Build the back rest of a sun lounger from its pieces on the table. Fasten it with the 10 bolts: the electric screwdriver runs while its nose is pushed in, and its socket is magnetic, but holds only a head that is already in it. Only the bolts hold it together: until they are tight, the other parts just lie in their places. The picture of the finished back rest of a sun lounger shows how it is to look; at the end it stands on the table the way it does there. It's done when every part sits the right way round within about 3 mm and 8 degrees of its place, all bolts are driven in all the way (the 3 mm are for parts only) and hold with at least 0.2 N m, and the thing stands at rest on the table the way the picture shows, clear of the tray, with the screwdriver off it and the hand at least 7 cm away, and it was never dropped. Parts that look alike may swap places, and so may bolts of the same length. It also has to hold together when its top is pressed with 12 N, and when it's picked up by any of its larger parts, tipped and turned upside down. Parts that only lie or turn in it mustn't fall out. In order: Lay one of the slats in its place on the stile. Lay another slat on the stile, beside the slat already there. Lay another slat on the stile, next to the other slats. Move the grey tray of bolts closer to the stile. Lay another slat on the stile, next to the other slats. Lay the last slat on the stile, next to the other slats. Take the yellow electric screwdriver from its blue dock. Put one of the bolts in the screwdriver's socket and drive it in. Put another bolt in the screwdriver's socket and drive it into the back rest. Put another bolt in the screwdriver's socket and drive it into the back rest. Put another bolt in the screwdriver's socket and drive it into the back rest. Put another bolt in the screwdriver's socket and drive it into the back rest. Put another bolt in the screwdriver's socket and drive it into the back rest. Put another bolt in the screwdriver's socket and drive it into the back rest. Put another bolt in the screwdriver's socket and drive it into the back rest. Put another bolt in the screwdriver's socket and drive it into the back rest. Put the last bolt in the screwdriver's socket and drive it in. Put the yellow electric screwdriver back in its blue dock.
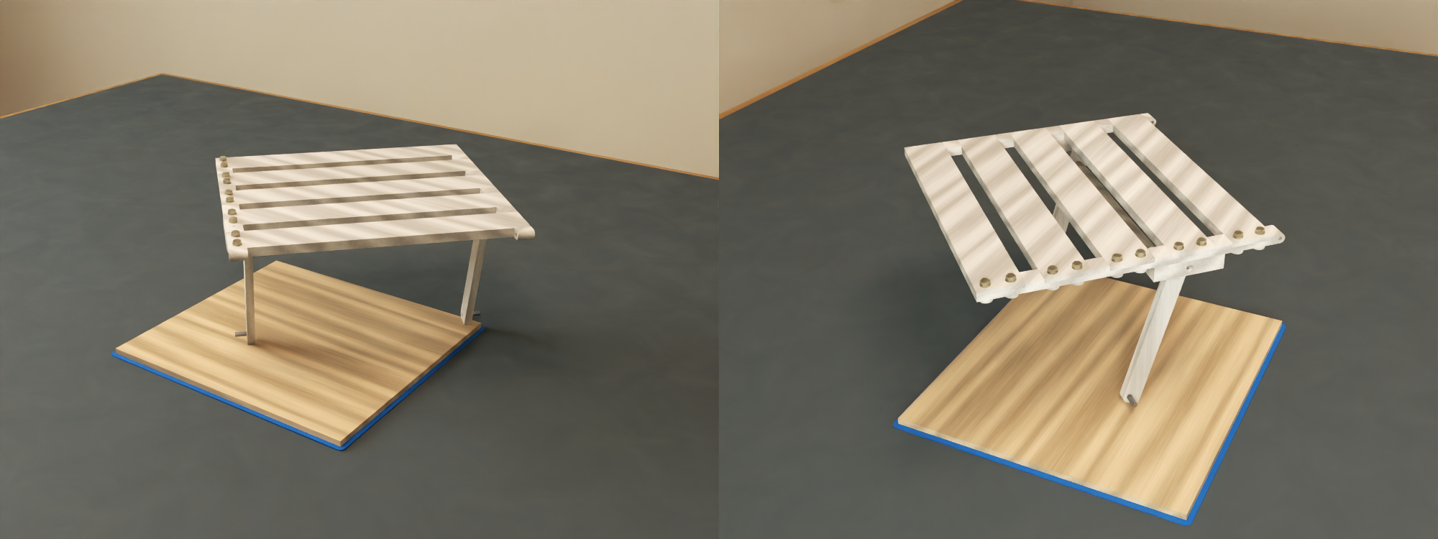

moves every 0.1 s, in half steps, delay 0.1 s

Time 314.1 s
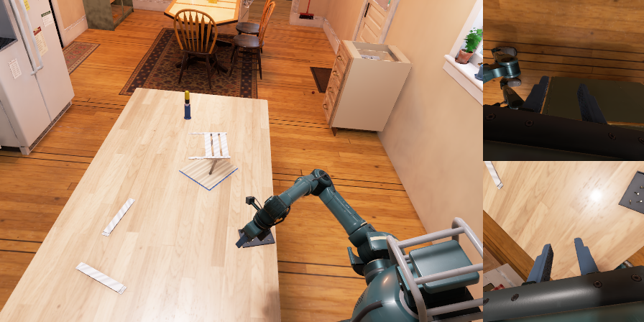C540 R520737416459591501561527574035e591707470 L525778279500600500402500518047e583720233

B498521500
B499519500
B499516500
B499513500
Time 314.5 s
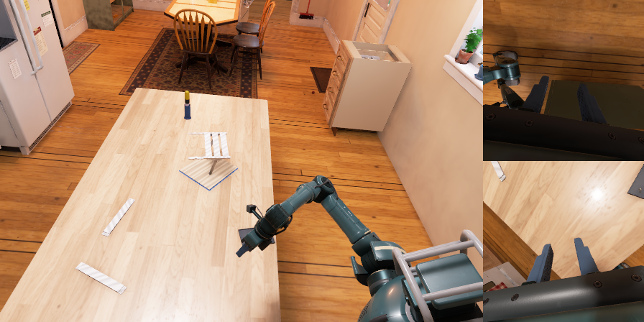C540 R520737406459591501561527574035e591707459 L525778269500600500402500518047e583720223

B499511500
B500509500
B500507500
B500505500
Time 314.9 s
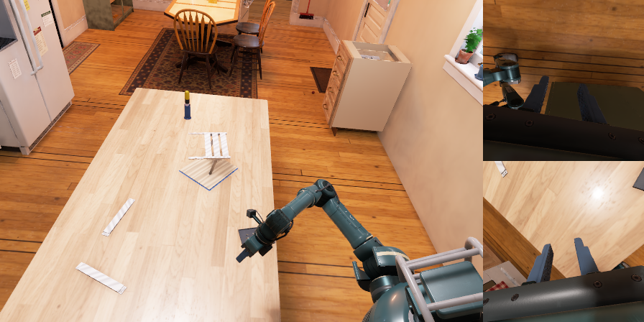C540 R520737403459591501561527574035e591707455 L525778265500600500402500518047e583720219

hold
B500501499
B500503495
B500506490
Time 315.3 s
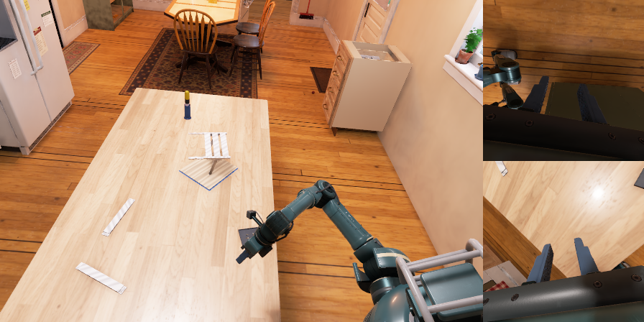C540 R521737402459591501561527574035e592707454 L525777265500600500402500518047e583720218

B500508486
B500510483
B500513478
B500516474
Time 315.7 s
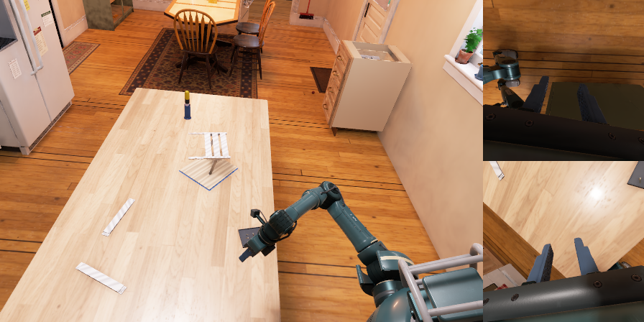C540 R524737404459591503565527571035e598707452 L521777267500600500403500524047e576720217

B500519470
B501521466
B501522463
B501524460
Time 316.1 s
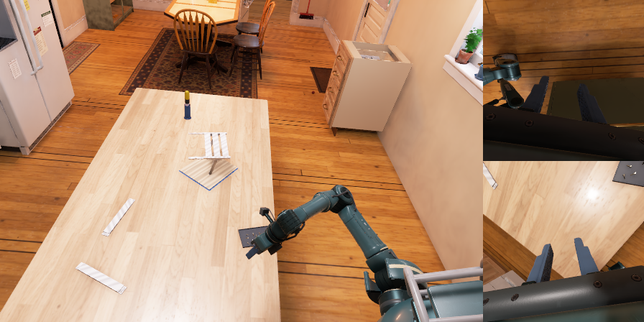C540 R530737407459591507571527565035e606707449 L515777270500600500405500532047e567720216

B501526456
B501528453
B501530450
B502532447
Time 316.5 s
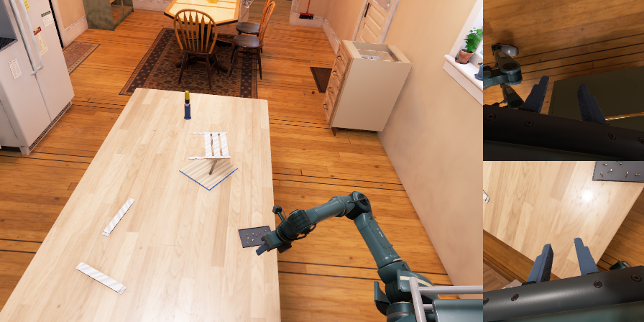C540 R541737411461591513581527553035e625707440 L505777278500600500411500547047e547720216

B502533444
B502535442
B502536440
B502537439
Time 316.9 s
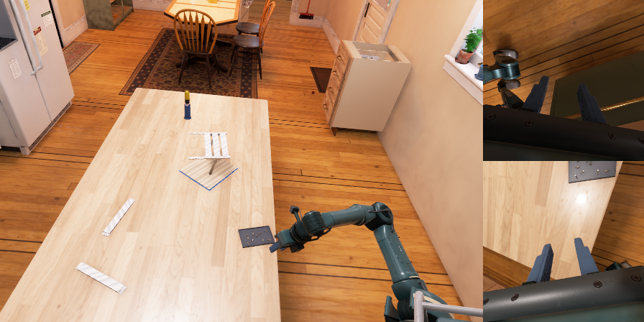C540 R552737413463591519588527540035e637707430 L496777288500600500420500560047e531720219

B502537438
B502538436
B502539435
B502540434
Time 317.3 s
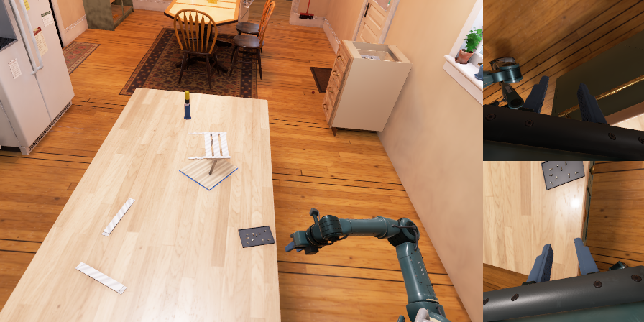C540 R567737413468591526594527522035e653707414 L488777301500600500432500574047e509720227

B503540433
B503539435
B502540433
B502540434
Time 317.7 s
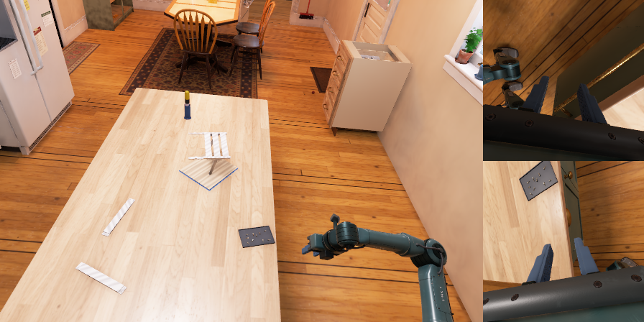C540 R582737410473591532596527503035e666707394 L481777316500600500449500586047e487720240

B502538436
B502538437
B502538437
B502536440
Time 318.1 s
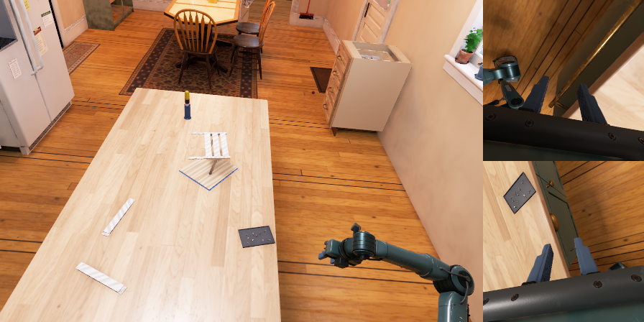C540 R595737404480591536595527484035e675707371 L478777332500600500467500594047e469720256

B502535441
B502535442
B502534444
B502532447
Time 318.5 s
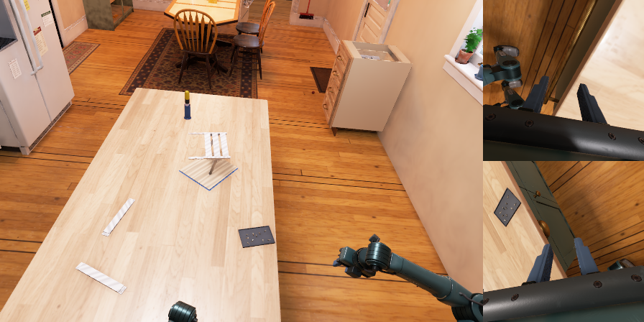C540 R608737395488591540590527465035e680707344 L479777349500600500487500599047e452720279

B501529450
B501528453
B501527456
B501525459
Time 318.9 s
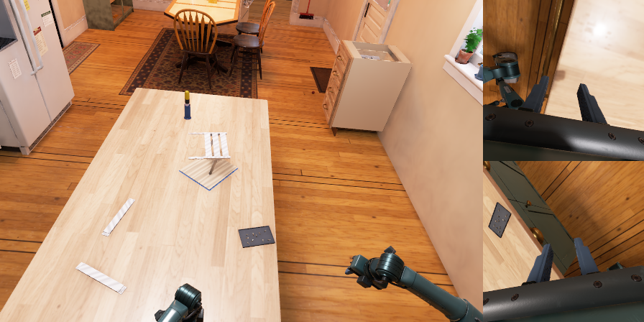C540 R615737389493591541584527454035e680707331 L481777359500600500500500600047e447720291

B501522463
B501520466
B501518470
B500516474
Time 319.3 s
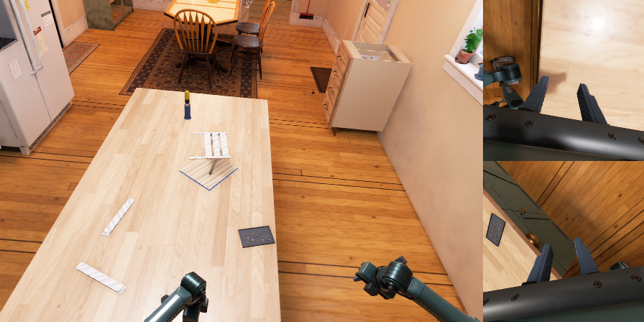C540 R620737382498591541578527444035e677707314 L484778369500600500512500599047e441720307

B500513478
B500510482
B500508486
B500506490
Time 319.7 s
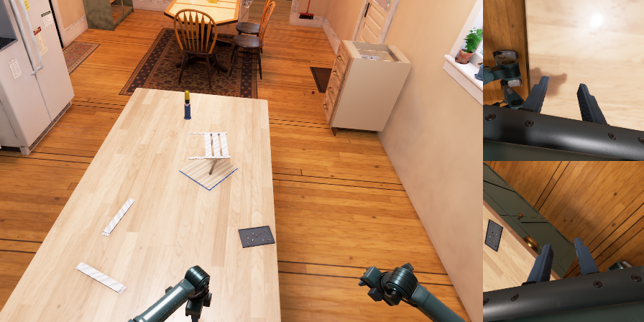C540 R623737379501591541575527440035e676707309 L486778373500600500517500599047e440720313

B500504494
hold
hold
hold
hold
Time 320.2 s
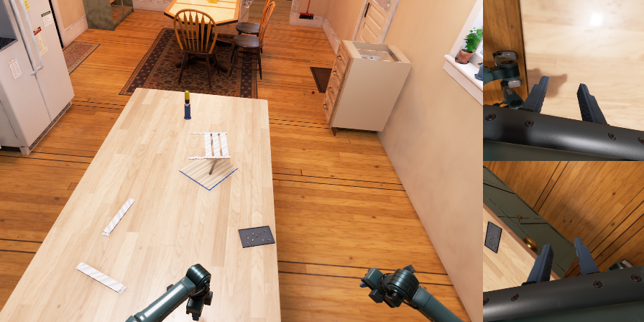C540 R623737378501591541574527439035e675707306 L486777374500600500518500598047e439720315

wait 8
B500501500
B500504499
B500508497
B500511496
B499513495
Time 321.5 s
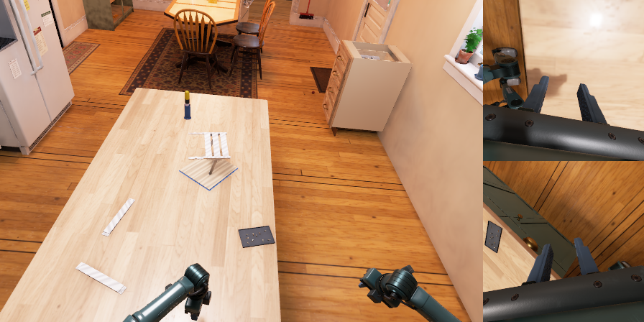C540 R622737377501591541574527438035e674707306 L484777374500600500519500598047e438720316

B499516494
B499519494
B499522493
B499525492
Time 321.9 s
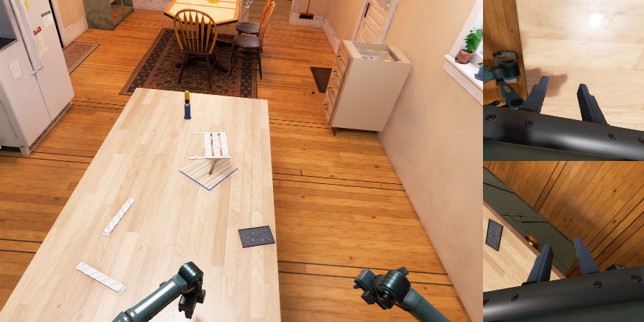C540 R615737376502591541572527437035e666707303 L478778376500600500521500598047e430720319

B500527490
B500529490
B499531490
B499533489
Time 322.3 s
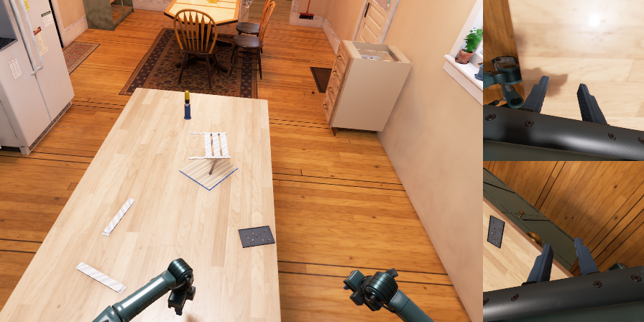C540 R608738375503591541571527435035e658707301 L471778378500600500524500597047e422720322

B499534488
B499536487
B499537487
B499538487
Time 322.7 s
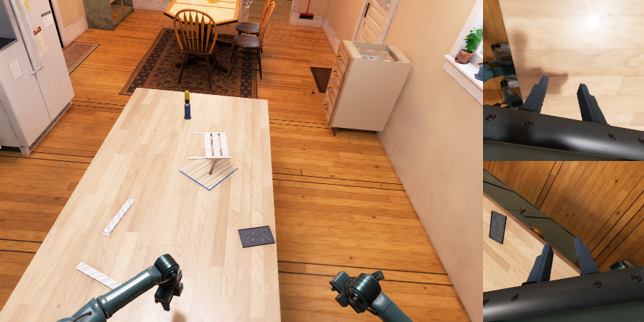C540 R595737373505591541568527432035e640707297 L458777382500600500528500596047e406720328

B499538487
B499539487
B499539487
B499539487
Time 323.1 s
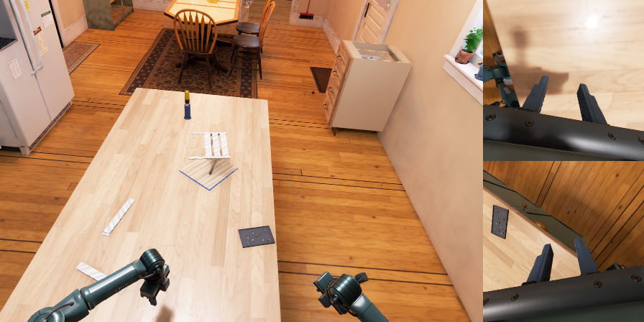C540 R583737371507591541565527429035e625707294 L447777386500600500532500595047e392720335

B499538487
B499538487
B499537487
B499536487
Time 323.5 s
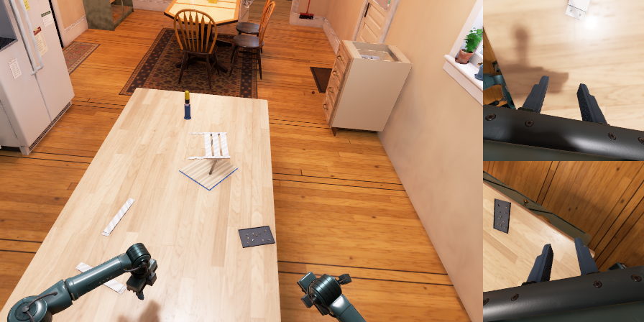C540 R571737371508591541562527427035e610707291 L435777391500600500535500594047e379720341

B499535488
B499532489
B499531490
B499528490
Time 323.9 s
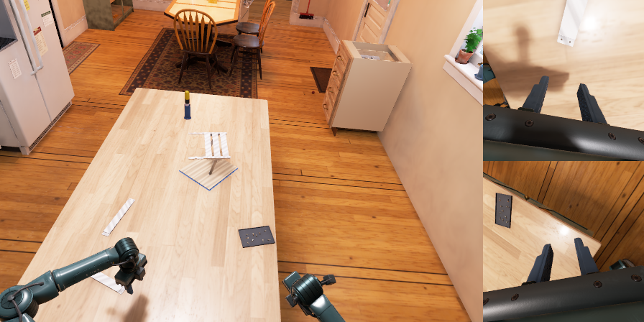C540 R562737370510591540560527425035e600707290 L427778395500600500538500592047e370720346

B499527491
B499524492
B499522493
B499519493
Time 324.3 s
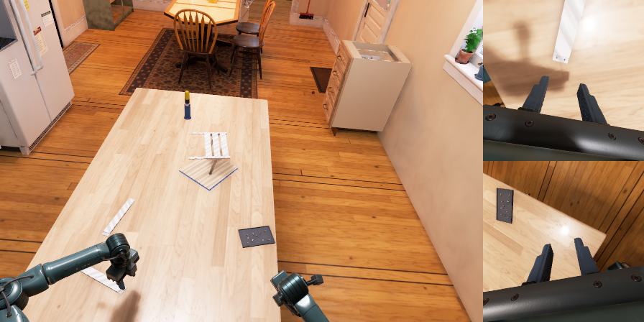C540 R553737370511591540558527423035e589707289 L419778398500600500541500591047e361720352

B500516494
B500513496
B500510497
B499507498
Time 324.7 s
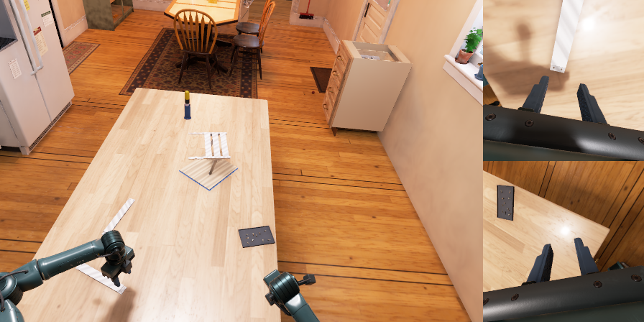C540 R548737370512591540557527422035e581707289 L414778401500600500542500591047e354720356

B499504498
hold
hold
hold
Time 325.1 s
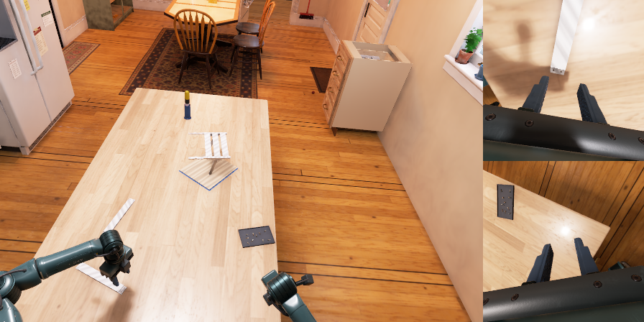C540 R548737370512591540556527422035e580707288 L414777401500600500543500591047e354720356

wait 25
L497500501
L485500505
L469500510
L447500517
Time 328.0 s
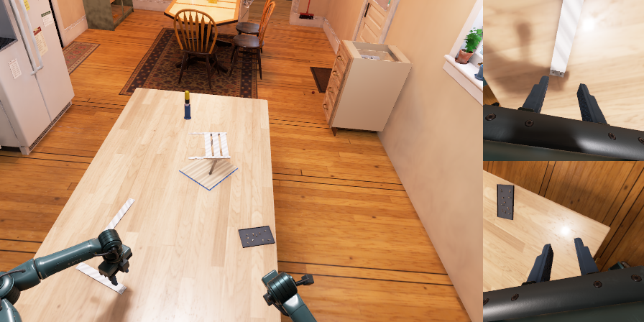C540 R548737370512591540556527422035e580707288 L411777402500600500543500590047e352720355

L429502525
L422510527
L425520526
L442530519
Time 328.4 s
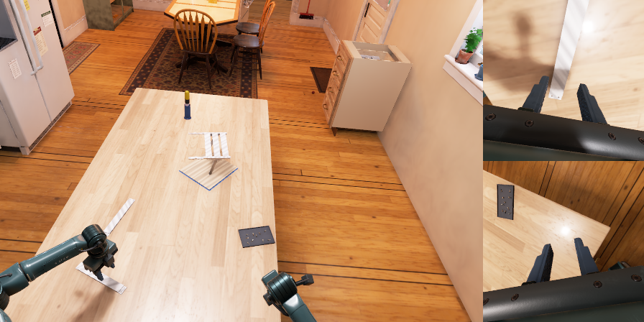C540 R548737370512591540556527422035e580707288 L394780407500600500543500591047e346722350

L461534514
L482528508
L495518502
L500508500
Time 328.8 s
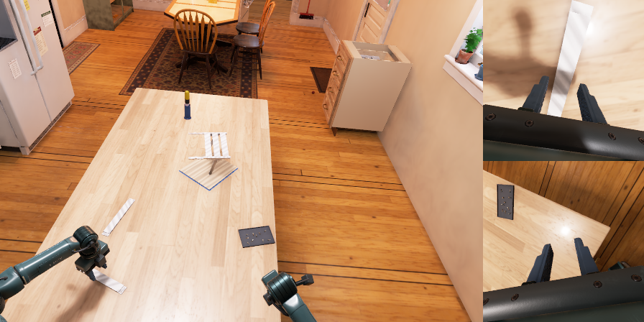C540 R548737370512591540556527422035e580707288 L389785409500600499543500590047e345724349

hold
L500500500
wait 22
L500508500
L500518500
L500524500
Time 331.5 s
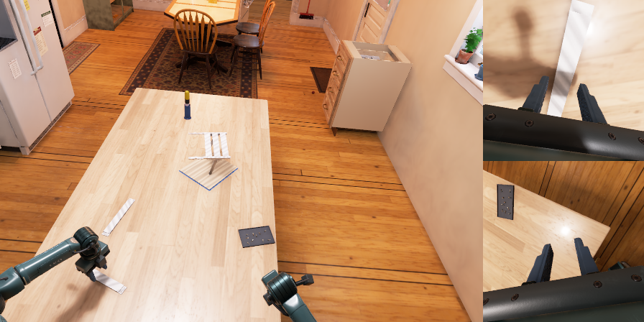C540 R548737370512591540556527422035e580707288 L389787409500600500543500591047e345725349

L500526500
L500522500
L500518500
L500514500
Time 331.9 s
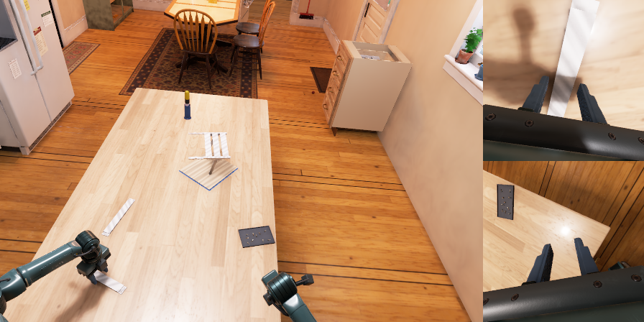C540 R548737370512591540556527422035e580707288 L389792409500600500542500591047e345726349

L500508500
L499504502
L500502500502502501474
hold
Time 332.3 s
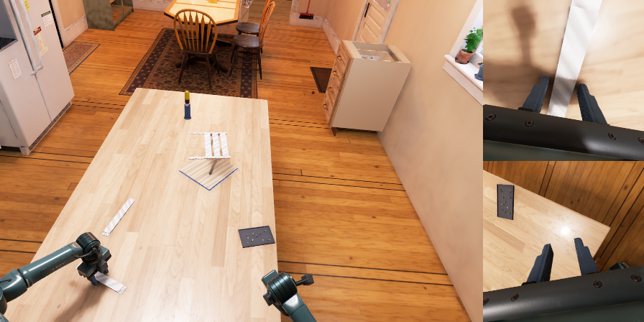C540 R548737370512591540556527422035e580707288 L389794409500600500543500590045e346727349

L500500500500500500500
hold
hold
L500500500
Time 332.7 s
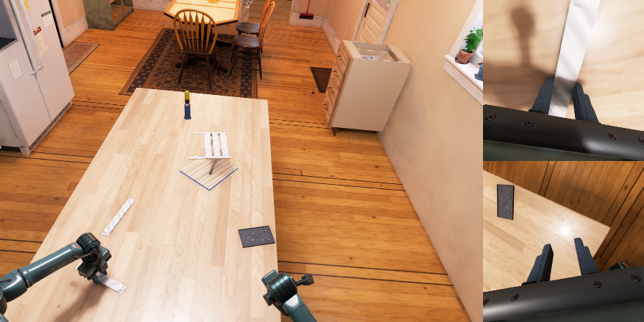C540 R548737370512591540556527422035e580707288 L389794409500600500543500590030e346727349

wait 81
R497500501501502504500 L500496500
R493500502500504511500 L500486500
R486498503503506520511 L507472498498500495500
R476496508504510531500 L516454497495498485500e495484496
R466494511503514539500 L534442493491496471500
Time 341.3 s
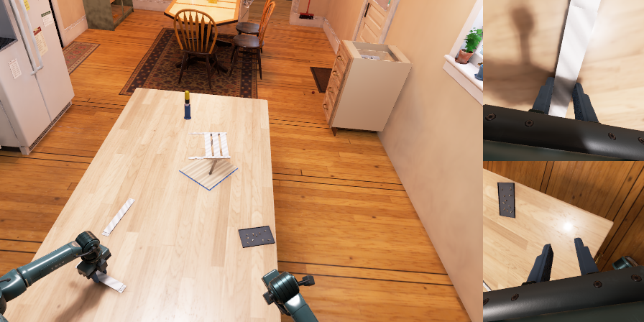C540 R546737371505591540552532421037e581708288 L390791409501600499543500590030e345726349

R459492515501516543500 L556440486485496459500
R454494515498516546500 L574442482483496452500
R449490518498516548500 L591444478482496449500
R447490517496514545500 L601452475482496449500
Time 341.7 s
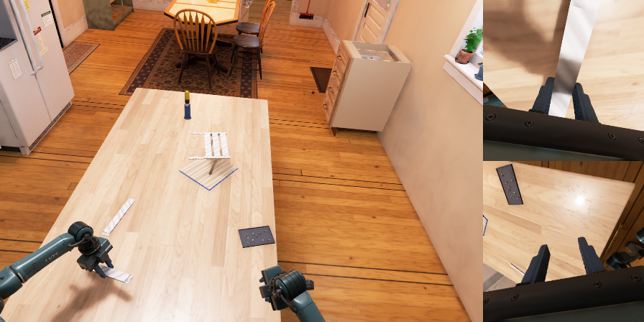C540 R536736374477588541526546415046e581711289 L404776406534593490539495592030e345725349

R446490519494514545500 L604456476483498452500
R444490520492512546500 L604458476483498452500e513510511
R445490518490512545500e493520519 L602462475483496453500
R443490518487512547500 L604462476483496453500e516516514
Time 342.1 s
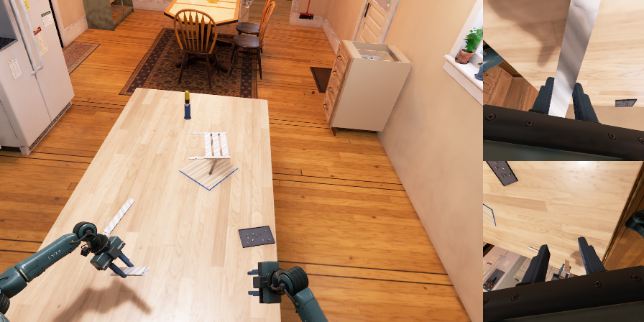C540 R525733377456580540504547412046e581713292 L423768402562576482536493593030e347727350

R443494518485510548500 L602464477482498455500
R445490516484508545500 L602460477482498455500
R446496515482506544500 L601468475482498455500
R446496515480506544500 L600466476482498455500
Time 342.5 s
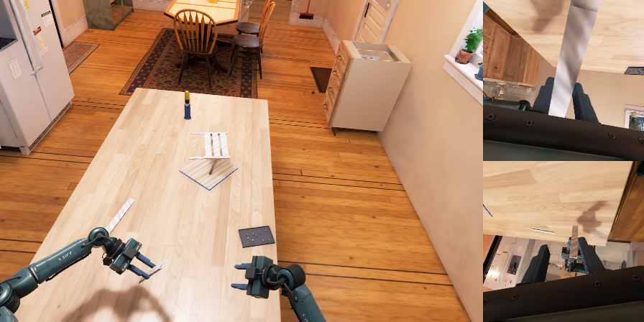C540 R511731381431563535480531407046e578719298 L448759396586544474531494595030e353734355

R448496513480504544500 L600466476483498453500e537542522
R453500513481502540500e488530521 L600466476483498453500
R457502512481502534500 L599464478480500450500
R462502510487502525500 L593464478478500448500
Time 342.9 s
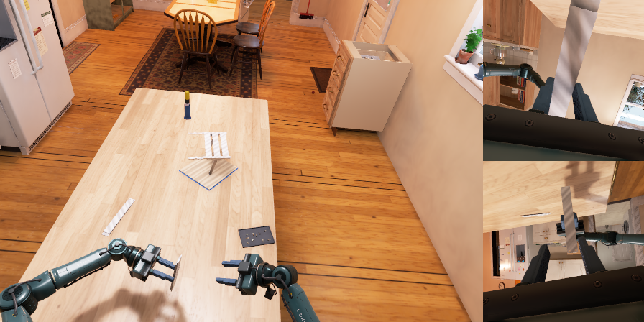C540 R501731384416546530472511405046e576725302 L468752392595513472529496596030e359741359

R469508508493500514500 L583468481478500448500
R476510506 L565476485482500455500
R483506505499500502500 L542484490485500465500
R491504501 L518490496491500478500
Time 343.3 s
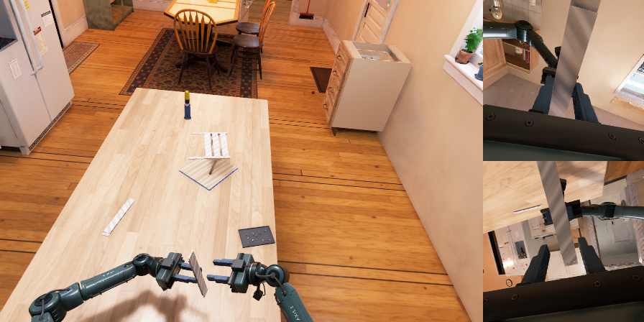C540 R494732386411537527471500404046e574728305 L486745388592473472529499596030e374759360

L507496498
hold
hold
hold
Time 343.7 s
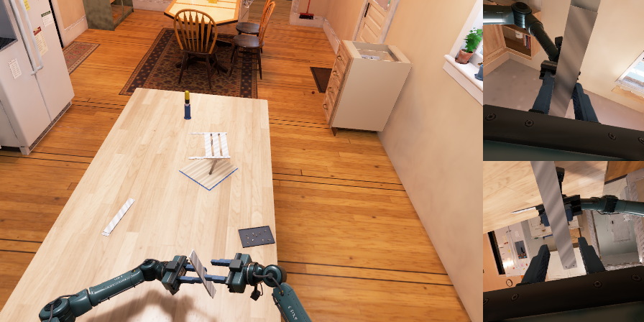C540 R493733386411537527471500404046e574728306 L489744388589463473529500596030e379764359

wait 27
R495502502
R485508507
R477512511
R473512511
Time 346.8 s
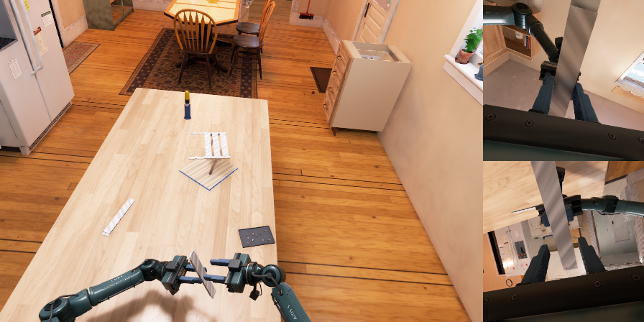C540 R491733386411537527471500404046e573728306 L489744388589463473529500596030e379764359

R476510508
R478510507
R483508507
R488506504
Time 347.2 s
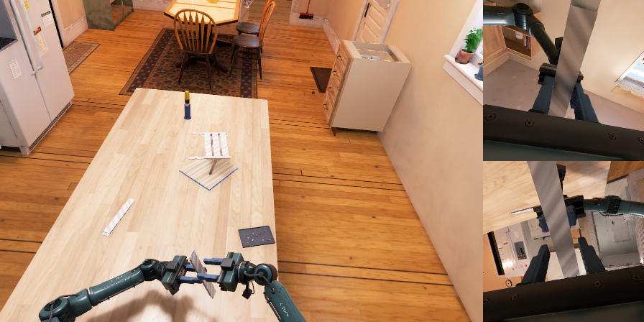C540 R486736388411537527471500404046e571729310 L489744388589463473529500596030e379764359

R493502502
hold
hold
R500500500500500500474
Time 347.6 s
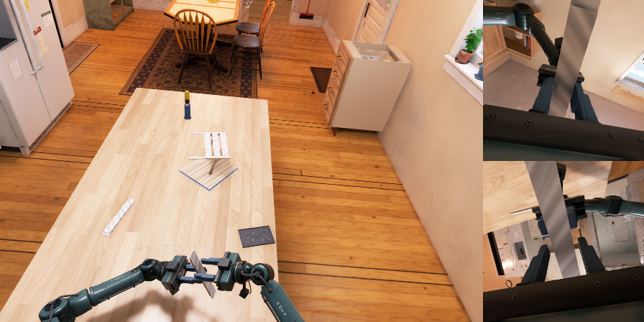C540 R484736389411537527471500404046e570730311 L489744388589463473529500596030e379764359

hold
hold
hold
hold
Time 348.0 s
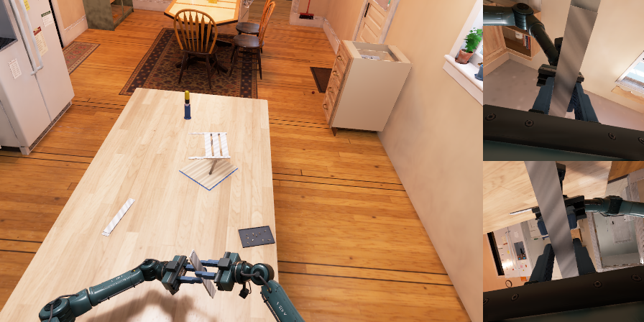C540 R484736389411537527471500404030e570730311 L489744388589463473529500596030e379764359

hold
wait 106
L500500500500500500516
hold
L500500500
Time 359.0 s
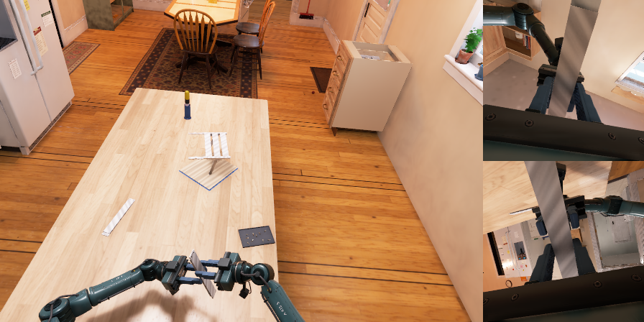C540 R484736389411537527471500404030e570730311 L489744388589463473529500596044e379764359

hold
hold
L490504503
L481508506e486494497
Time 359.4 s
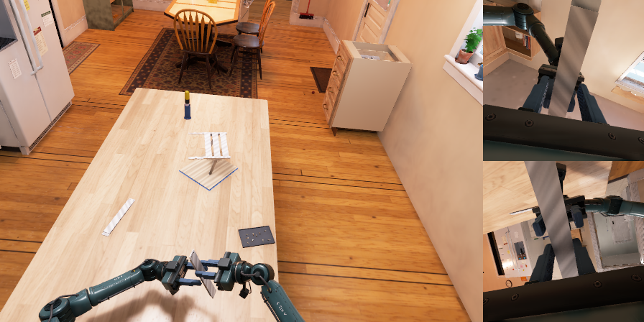C540 R484736389411537527471500404030e570730311 L488744388589463473529500596046e379764359

L464516512499498502500
L448522520498494506500
L435526532495488515500
R500500500501500498500 L424526545491480524500
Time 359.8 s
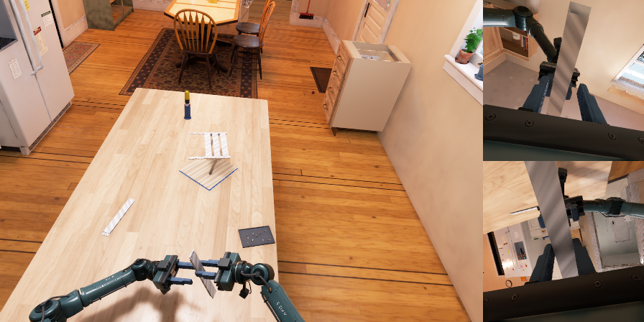C540 R484736389411537527471500404030e570729311 L479748391591466477525502597046e373763358

R507502498503500491500 L418526556488474532500
R517502495504502482500 L418524562485472535500e425440477
R536502489506506472500 L417520566486472533500
R550504484508506465500 L418518568487472531500
